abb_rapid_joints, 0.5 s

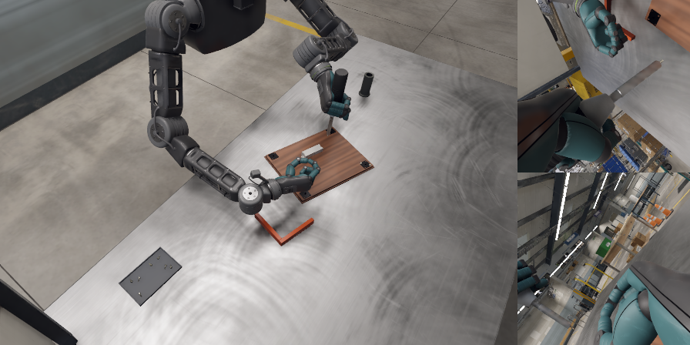R joints 16 28 -15 75 127 -65 -5, 535 -157 149, -30 95 9, 95 30 2, 0, tips 17 40 106, 19 52 108, 6 44 68, -10 41 62. L joints 52 14 -63 110 1 -77 -41, 586 -37 288, 90 35 -25, -26 91 33, 0, tips 36 -64 102, 19 -35 73, 5 -34 72, -9 -30 68. Torso joints 332. Base. Camera 936 -801 962, -45 47 -76, 72 69 0
T_ROB_R: MoveAbsJ [15.5,27.6,-15.0,74.7,127.3,-65.4,-5.4], vmax, fine, tool0;
T_ROB_R: g_MoveTo 0.0;
T_ROB_R: Set_thumb [17.3,39.7,105.7];
T_ROB_R: Set_index [19.1,51.9,107.8];
T_ROB_R: Set_middle [6.5,44.1,67.8];
T_ROB_R: Set_ring [-9.9,40.8,61.5];
T_ROB_L: MoveAbsJ [51.6,14.3,-63.0,109.6,0.8,-77.1,-41.0], vmax, fine, tool0;
T_ROB_L: g_MoveTo 0.0;
T_ROB_L: Set_thumb [36.5,-63.5,102.3];
T_ROB_L: Set_index [19.5,-34.6,73.0];
T_ROB_L: Set_middle [5.4,-34.1,71.8];
T_ROB_L: Set_ring [-8.9,-29.7,68.0];
Set_torso [332.3];
Set_base [0.0,0.0,0.0];

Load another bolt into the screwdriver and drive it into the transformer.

T_ROB_R: MoveAbsJ [12.1,42.3,-10.4,77.5,124.0,-70.2,-9.5], vmax, fine, tool0;
T_ROB_R: g_MoveTo 1.4;
T_ROB_R: Set_thumb [17.3,34.7,106.1];
T_ROB_R: Set_index [17.8,58.6,107.7];
T_ROB_R: Set_middle [6.5,43.8,74.1];
T_ROB_R: Set_ring [-9.9,40.3,65.8];
T_ROB_L: MoveAbsJ [46.9,21.4,-64.0,115.3,1.8,-70.4,-41.6], vmax, fine, tool0;
T_ROB_L: Set_thumb [34.4,-74.1,96.1];
T_ROB_L: Set_index [21.0,-42.4,53.4];
T_ROB_L: Set_middle [5.7,-43.1,52.8];
T_ROB_L: Set_ring [-9.3,-41.7,47.5];
